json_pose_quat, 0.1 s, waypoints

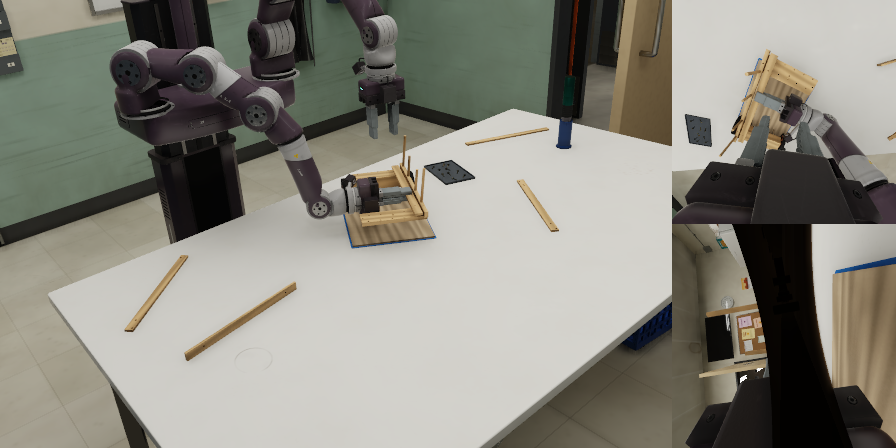R 485 267 89, 54 84 -1, 0 -1 -100, 5. L 488 198 278, 1 -1 -100, -30 -95 0, 40. Base. Camera 1555 -742 794, -71 52 -47, 62 78 -8
{"right": {"position": [0.485, 0.267, 0.089], "rotation": [0.676, -0.682, 0.197, -0.198], "gripper": 0.005}, "left": {"position": [0.488, 0.198, 0.278], "rotation": [0.002, 0.988, -0.152, 0.003], "gripper": 0.040}, "base": [0.000, 0.000, 0.000]}

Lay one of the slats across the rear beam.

{"right": {"position": [0.486, 0.268, 0.088], "rotation": [0.677, -0.682, 0.196, -0.198], "gripper": 0.004}, "left": {"position": [0.487, 0.198, 0.278], "rotation": [0.001, 0.989, -0.151, 0.004]}}
